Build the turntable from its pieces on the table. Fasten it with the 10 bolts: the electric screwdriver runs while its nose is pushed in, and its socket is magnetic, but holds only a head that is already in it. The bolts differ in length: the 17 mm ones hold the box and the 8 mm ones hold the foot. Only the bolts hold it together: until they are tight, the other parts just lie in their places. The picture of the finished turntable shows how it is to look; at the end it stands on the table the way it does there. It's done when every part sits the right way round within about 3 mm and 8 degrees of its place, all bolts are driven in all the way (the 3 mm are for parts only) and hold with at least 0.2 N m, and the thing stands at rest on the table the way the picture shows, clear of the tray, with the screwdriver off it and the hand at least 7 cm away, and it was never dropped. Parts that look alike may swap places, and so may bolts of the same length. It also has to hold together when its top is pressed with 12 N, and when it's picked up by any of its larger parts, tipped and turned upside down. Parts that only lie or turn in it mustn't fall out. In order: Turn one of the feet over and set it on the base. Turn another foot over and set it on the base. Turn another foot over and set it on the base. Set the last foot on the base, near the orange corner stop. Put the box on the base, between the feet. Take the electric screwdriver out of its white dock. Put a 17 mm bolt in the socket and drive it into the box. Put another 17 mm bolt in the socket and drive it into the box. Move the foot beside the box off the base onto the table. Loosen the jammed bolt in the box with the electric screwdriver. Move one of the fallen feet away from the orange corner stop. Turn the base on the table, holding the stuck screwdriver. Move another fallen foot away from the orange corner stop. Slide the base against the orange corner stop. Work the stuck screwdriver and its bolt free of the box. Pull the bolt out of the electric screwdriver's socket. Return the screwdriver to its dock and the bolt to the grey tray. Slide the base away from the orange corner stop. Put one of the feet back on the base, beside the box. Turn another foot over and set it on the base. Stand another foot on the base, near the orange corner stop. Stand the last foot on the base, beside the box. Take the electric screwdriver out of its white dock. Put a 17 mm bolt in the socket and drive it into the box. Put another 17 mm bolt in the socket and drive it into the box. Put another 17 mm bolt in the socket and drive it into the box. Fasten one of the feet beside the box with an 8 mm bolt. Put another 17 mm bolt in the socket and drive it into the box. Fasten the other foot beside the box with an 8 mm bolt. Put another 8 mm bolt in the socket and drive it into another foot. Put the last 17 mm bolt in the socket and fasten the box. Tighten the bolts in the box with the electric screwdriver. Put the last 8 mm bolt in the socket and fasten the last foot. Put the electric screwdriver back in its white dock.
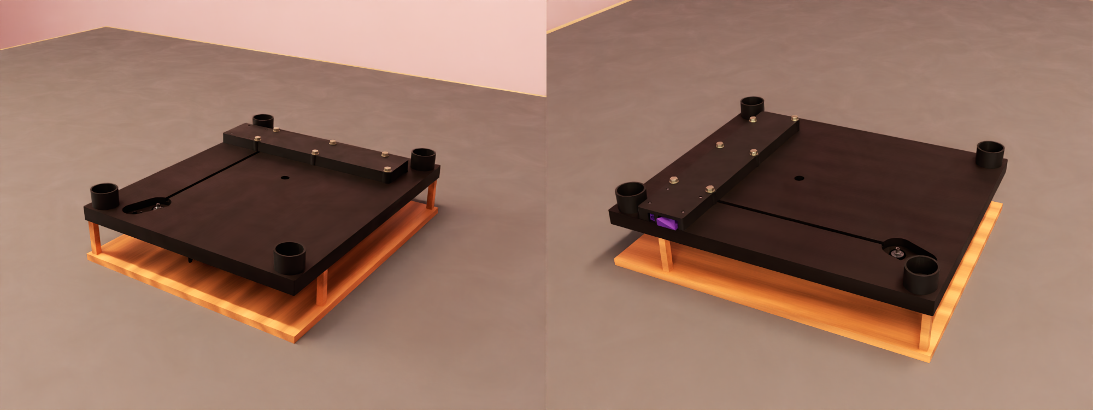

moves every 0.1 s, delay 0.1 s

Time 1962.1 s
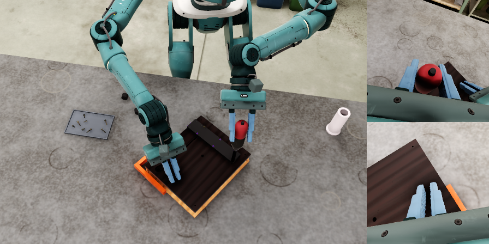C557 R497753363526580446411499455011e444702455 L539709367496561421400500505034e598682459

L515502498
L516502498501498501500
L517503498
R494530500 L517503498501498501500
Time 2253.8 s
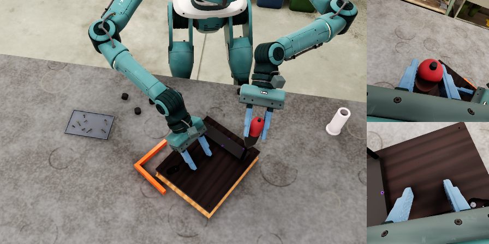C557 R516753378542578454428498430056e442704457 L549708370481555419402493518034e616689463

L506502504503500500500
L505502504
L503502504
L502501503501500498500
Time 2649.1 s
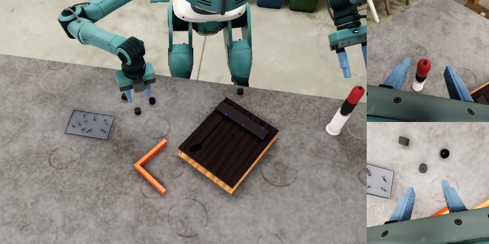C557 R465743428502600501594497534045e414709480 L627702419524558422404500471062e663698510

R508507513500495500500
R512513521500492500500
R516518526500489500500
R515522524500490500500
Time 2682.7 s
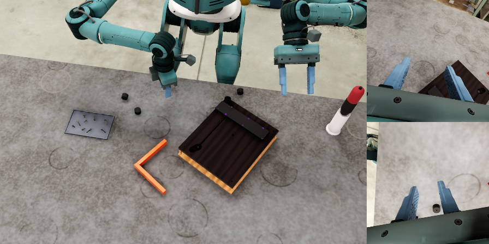C557 R483749441501600498532498405035e421707476 L580702401503558418400500497062e638699479

R453501483500520501500
R461509486500517501500
R471517488499512500500
R484521492500507500500
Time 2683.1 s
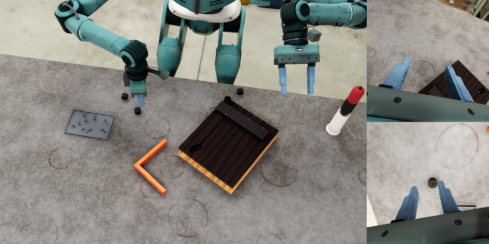C557 R464753434501600498503498400035e410708484 L580702401503558418400500497062e638699479

R494520496
R499513499
R500504500
hold
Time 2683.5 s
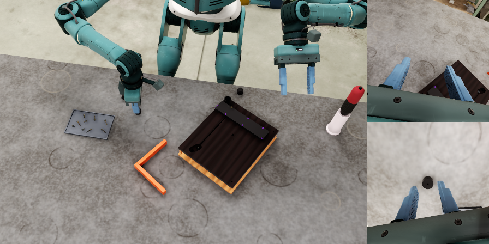C557 R462758433500600498501498400035e410710485 L580702401503558418400500497062e638699479

hold
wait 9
R500501500500503500500
R500501500500510500500
R500502500500518500500
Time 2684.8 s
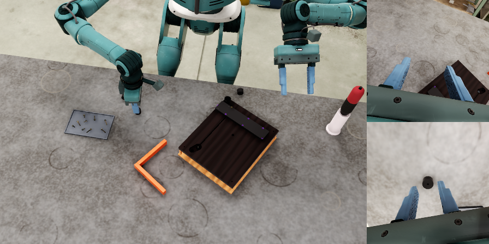C557 R462758433500600498494498400035e410710485 L580702401503558418400500497062e638699479

R500503500500526501500
R500503500500530501500
R500503500499531500500
R499503500499531500500
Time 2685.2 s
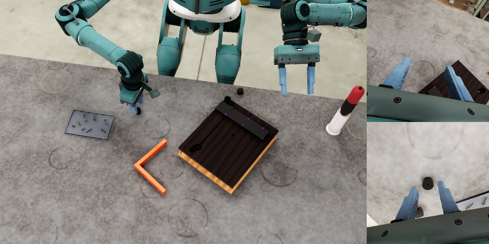C557 R463760433498600498453497412035e410712485 L580702401503558418400500497062e638699479

R499503500500531500500
R500503500500532500500
R500503500500532500500
R500503500500532500500
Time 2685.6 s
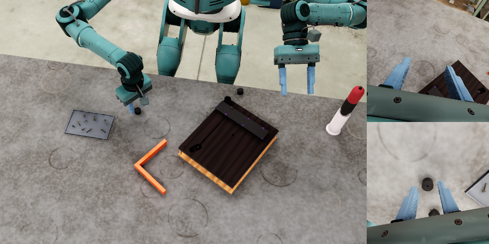C557 R463761432497600499418497443035e410713485 L580702401503558418400500497062e638699479

R500503499500531500500
R500503500500530500500
R499503500500528500500
R499504501500522500500
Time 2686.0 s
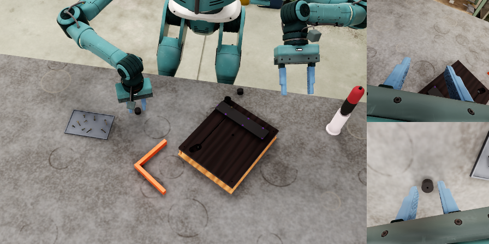C557 R463762432497600500402497481035e411715485 L580702401503558418400500497062e638699479

R500505501500513500500
R500505500500506500500
hold
R500501500500500500474
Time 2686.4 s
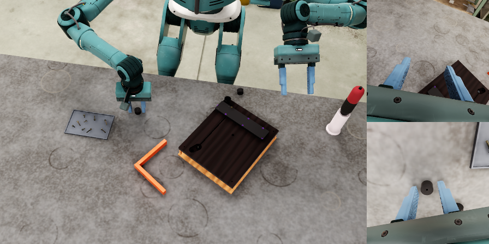C557 R463764432497600501400497499035e411716486 L580702401503558418400500497062e638699479

hold
hold
hold
hold
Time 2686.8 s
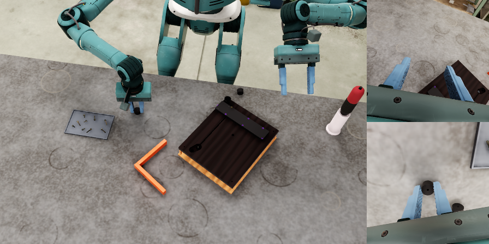C557 R463764432497600501400497498021e411716486 L580702401503558418400500497062e638699479

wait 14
R500499500 L498501500500500501473
R500489500 L487504501503503506500
R501479499500499500500 L473507502506506513500
R504473496499491499500 L459509503509508520500
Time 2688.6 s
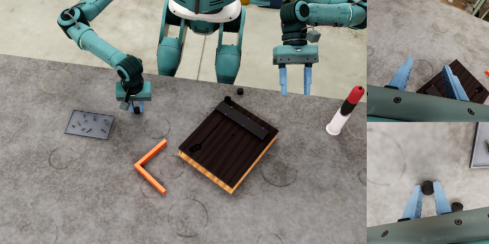C557 R463761432497600501400497498021e411714485 L576703401496560420400494500043e637699478

R508473492498482498500 L449511503511510525500
R511478490497475497500 L443511503512511527500
R513484489496472496500 L441511503513512528500
R515486487492472492500 L440510504513512528500e488513487
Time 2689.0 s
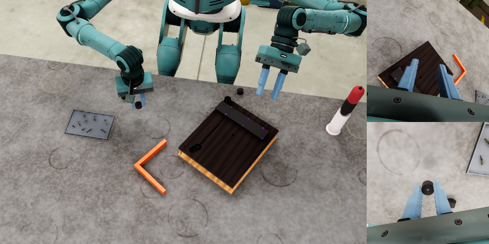C557 R466751429500600497403499474021e412711483 L556708402467565432408462509035e633702473

R518486486489475487500 L441510505512512528500
R519486487487480482500 L442509506512512529500
R519485487485484478500 L444508506513511529500
R518484487484488475500 L445506506512511528500
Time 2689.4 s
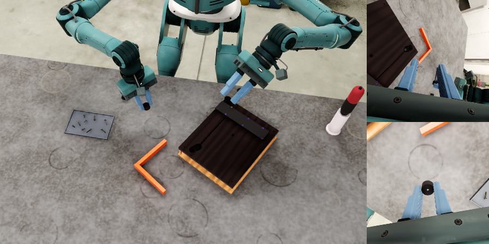C557 R474744423526595483423510438021e410713486 L527713404426551456439422511035e625713466

R518484487484490474500 L448505506511511526500
R518483487485490474500 L461505504509508520500
R517482488485489474500 L474503502506505514500
R516482488484490474500 L487501501503503508500
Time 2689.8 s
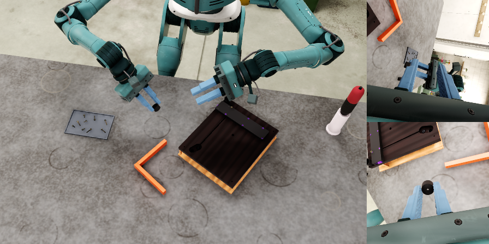C557 R482737418563572471441520422021e407722492 L506716407408528474470405503035e615724462

R516482489484490474500
R516480490485490474500
R515480490485490474500
R514481491484489474500
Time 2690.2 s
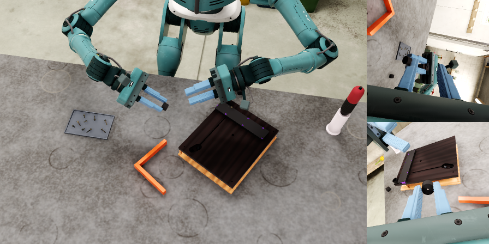C557 R487730414586540469459520411021e410731493 L504716407406524476474403502035e614726462

R514482492484490475500
R513482493485490475500
R512483494486490476500
R509486496488492481500
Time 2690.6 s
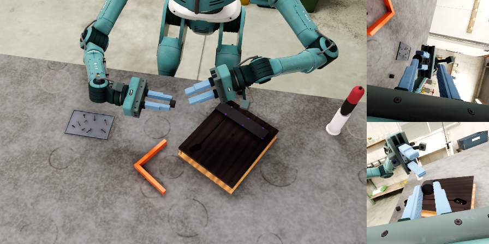C557 R493722410598497480480510403021e424743490 L504716407406525476474403502035e614725462

R506490497492495487500
R503495498496498493500
hold
hold
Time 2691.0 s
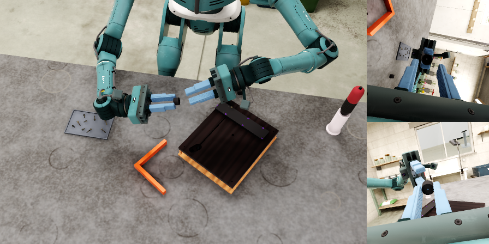C557 R495718408596473490489500401021e435745485 L504716407406525476474403502035e614725462

hold
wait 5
R500499500
hold
hold
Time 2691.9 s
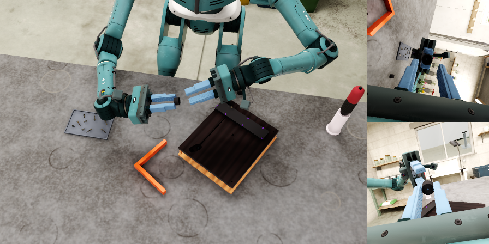C557 R495718408596473490489500401021e435745485 L504716407406525476474403502035e614725462

hold
L499500500
L493502499
L487504498
L486505497
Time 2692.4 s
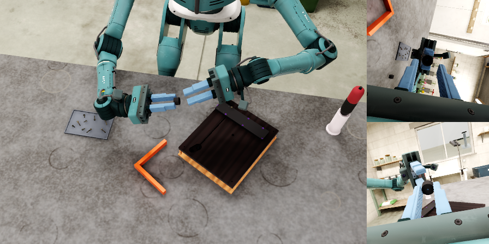C557 R495718408596473489489500401021e435745485 L501717407406525476474403502035e612726461

L488504497
L490503497
L491503498
hold
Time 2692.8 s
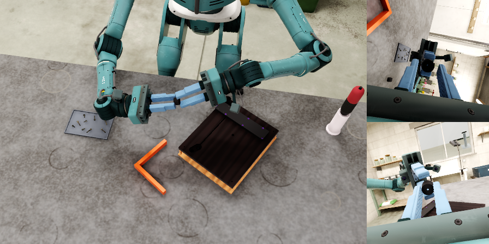C557 R495718408596473489489500401021e435745485 L496718406406525476474403502035e608727459

hold
L500500500
L500500500500500500474
hold
hold
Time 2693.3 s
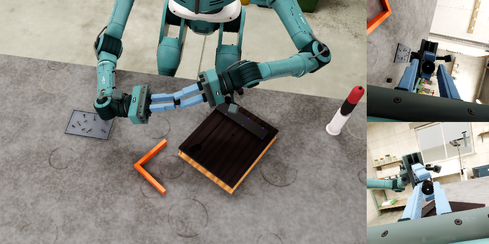C557 R495718408596473489489500401021e435745485 L496719405406525476474403502032e608727459

hold
hold
hold
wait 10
R500500500500500500515
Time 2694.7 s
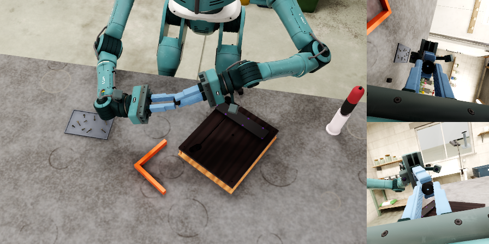C557 R495718408596473490489501401021e435745485 L496718405406525476474403502022e608727459

R500500500500500500514
hold
hold
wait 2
R499501500 L502500500
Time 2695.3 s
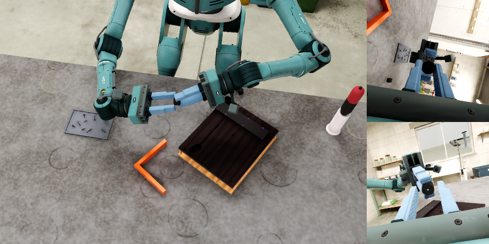C557 R495718408596473490489501401035e435745485 L496719405406525476474403502022e608727459

R492502500 L511499500499500497500
R484504500 L521501497499500493500
R482505501 L527510483498501483500
R484504501 L529520468497502473500
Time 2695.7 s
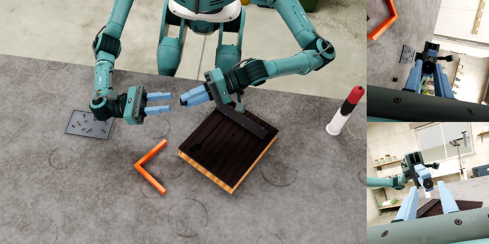C557 R490719408596473490489500401035e433744486 L504720402410536476462408504022e611723459

R490503500 L530525460496502468500
L531525459496502467500
L532525459496501467500
L533524459495501467500
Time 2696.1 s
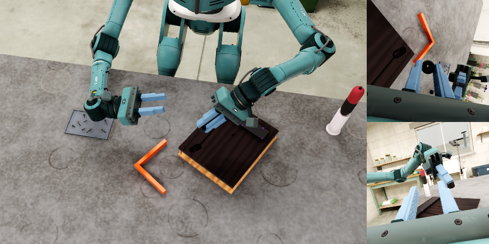C557 R487720408596473489489500401035e432744486 L518731385436573476424436511022e603710452

L533523459495501467500
L533522459496501467500
L531521462496501469500
L526521467496501473500
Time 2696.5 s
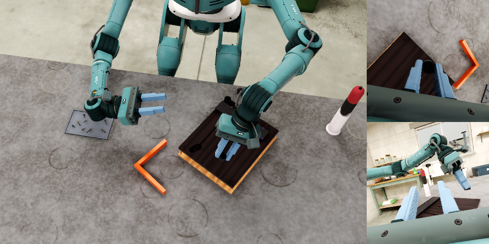C557 R487720408596473489489501401035e432744486 L533740367475593472404479516022e586701446

L518521477497501481500
L510522486498501489500
L505522493
L501520498499500499500
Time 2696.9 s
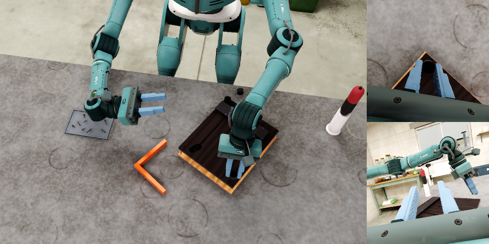C557 R488720408596473489489501401035e432744486 L539748360493595470402498518022e576700445

L500512500
hold
hold
L499501500
hold
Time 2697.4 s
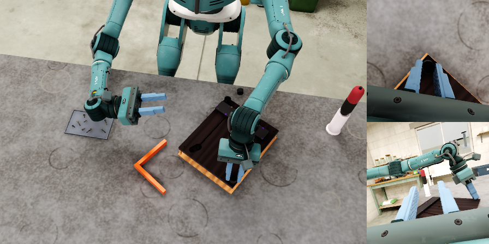C557 R488720408596473490489500401035e432744486 L539752360493595469402499518022e576703445

hold
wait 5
L499501500
L498503500
L498504499
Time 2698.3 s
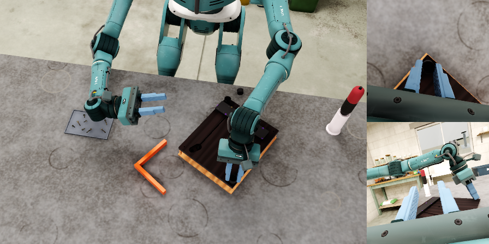C557 R488720408596473490489501401035e432744486 L538753360493595469402498518022e575703445

L499504499
hold
hold
hold
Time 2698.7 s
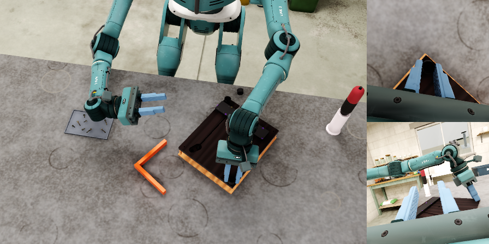C557 R488720408596473490489501401035e432744486 L538754360493595469402498518022e575703445

hold
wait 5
L500500500500500500515
L500500500500500500508
hold
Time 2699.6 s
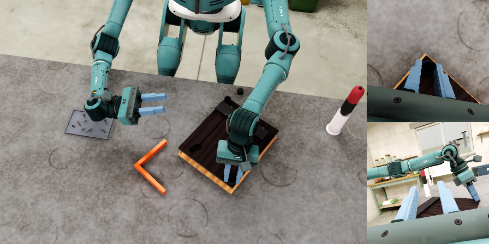C557 R488720408596473490489501401035e432744486 L538754360493595469402498518030e575703445

hold
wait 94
L500497500
L500487500
L500478500
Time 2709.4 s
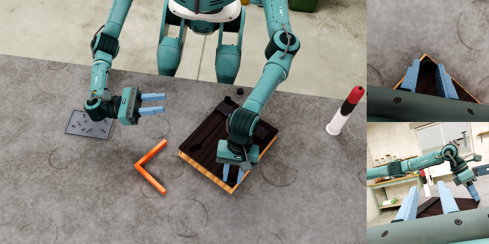C557 R488720408596473489489501401035e432744486 L538751360493595469402498518030e575702445

L500476501
L499480501
L499490500
hold
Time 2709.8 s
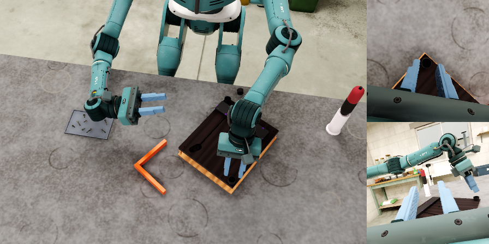C557 R488720408596473490489500401035e432744486 L538744360493595469402498518030e575699445

L500500500
hold
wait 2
B500499500
B500495500
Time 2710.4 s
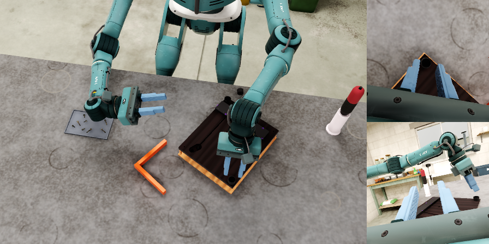C557 R487720408596473490489501401035e432744486 L538743360493595469402498518030e574698445

B500487500
B500479500
B500474500
B500471501
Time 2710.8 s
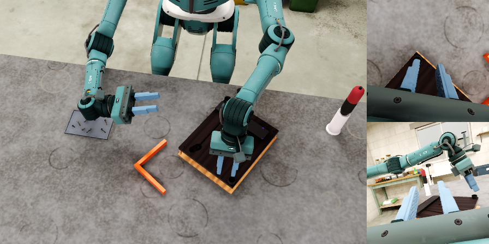C557 R481720410596473490489501401035e427744487 L531743361493595469402498518030e569698446

B500469501
B500469501
B500473500
B500479500
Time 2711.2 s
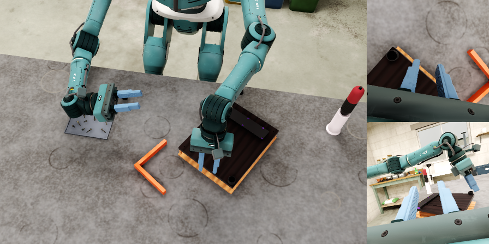C557 R467720412596473490489501401035e411744489 L517743364493595469402499518030e553698449

B500485500
B500493500
hold
hold
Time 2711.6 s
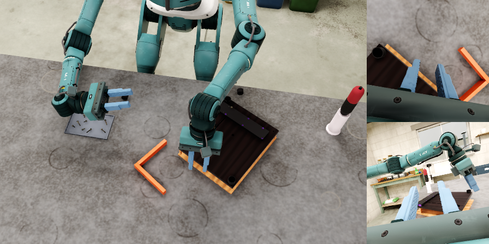C557 R462720413596473490489501401035e407744490 L513743364493595469402499518030e549698450

hold
hold
hold
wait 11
L500500500500500500506
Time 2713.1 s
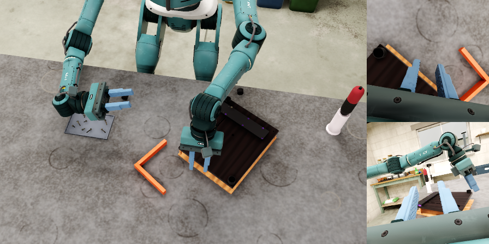C557 R463720413596473490489501401035e407744490 L513743364493595469402498518030e549698450

R500492500 L497500504500504498500
R500479499 L492501511499511494500
R500464500 L487502518498518491500
R500453501 L482503524498523488500
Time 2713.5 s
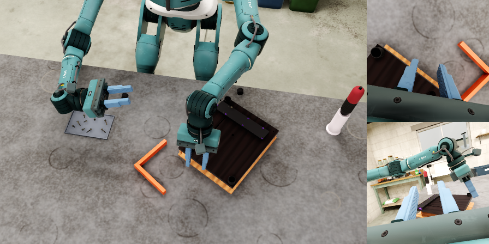C557 R463711412596473490490501401035e406742489 L510744369495595468406506533036e553699450

R499446501 L480503527498526486500
R499446501 L480502529498527485500
R499447500 L480502529498527485500
R499447500 L479502528498528485500
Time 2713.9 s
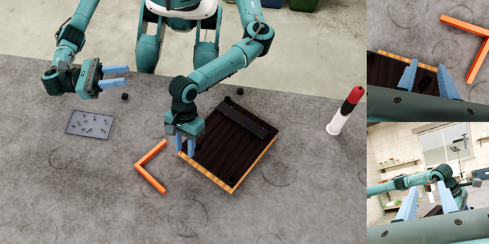C557 R463691413596474490490501401035e404735486 L502745379502594466426525562036e556698450

R499455500 L478502527498528486500
R500468499 L479501527498527486500
R500481499 L479502528498527485500
L479502528498527485500
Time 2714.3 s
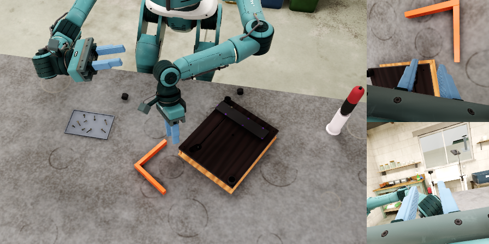C557 R463673413596474490490501401035e403724481 L491745393508591459471541586036e555696450

L478502528498527486500
L478501528498527486500
R500500500 L478502528498527485500
L478503528498527485500
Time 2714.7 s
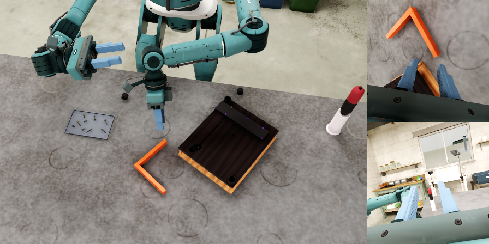C557 R462673413596474490490501401035e403724481 L481746406509587452518546587036e550693450

L477503527498527486500
L477502527498528486500
L477502527498527485500
L477503528498527485500
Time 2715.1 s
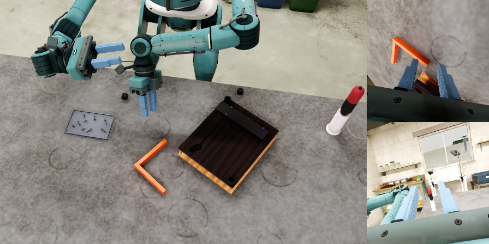C557 R463673413596474490490501401035e403724481 L471748418507584446561539569036e543690450

L478504528498527485500
L478502527498527486500
L478501527498527486500
L478502528498527486500
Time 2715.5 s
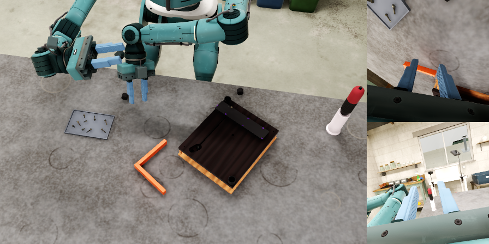C557 R463673413596474490490501401035e403724481 L461749431501581441591524535036e534687452

L478503528498527485500
L477504528498527485500
L480509525499524488500
L485516520499519490500
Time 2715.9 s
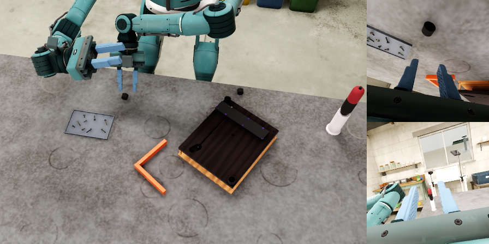C557 R462673413596473490490501401035e403724481 L452752443495580440600504496036e525684455

L491520513499512494500
L495520506
L499515502500501500500
hold
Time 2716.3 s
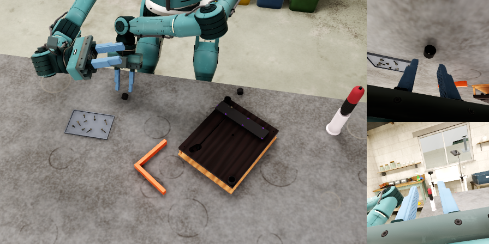C557 R463673413596474490490501401035e403724481 L449760447493579440599498485036e521688456

L500501500500500500500
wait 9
L500501500
L499507500
L499514501499500501500
